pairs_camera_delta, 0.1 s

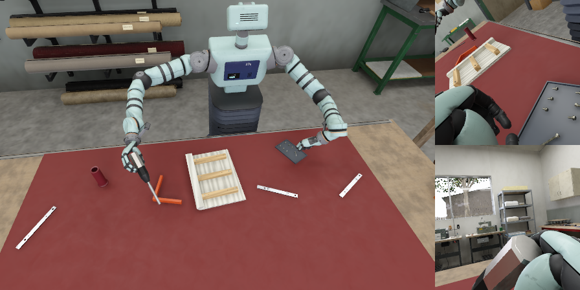R -301 85 904, 58 81 -9, -56 31 -77, 24, tips 8 20 104, 18 58 106, 2 54 106. L 430 23 1198, -6 51 86, 98 -12 14, 2, tips 14 -28 90, 15 -50 92, 5 -36 62. Base. Camera 981, 1 -66 -75

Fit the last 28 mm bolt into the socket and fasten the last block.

R: position x=+7 y=+18 z=+8 rotation rx=+4.2 ry=+5.7 rz=-1.0 grip=-15 thumb thumb_x=+5 thumb_y=+22 thumb_z=-7 index index_x=-1 index_y=-16 index_z=-5 middle middle_x=+1 middle_y=-5 middle_z=-2 | L: position x=+2 y=+6 z=+1 rotation rx=+0.4 ry=+4.3 rz=+5.9 grip=-1 thumb thumb_x=+0 thumb_y=+0 thumb_z=+0 index index_x=+0 index_y=+0 index_z=+0 middle middle_x=+0 middle_y=+0 middle_z=+0 | base forward=+0 left=+0 turn_left=+0.0
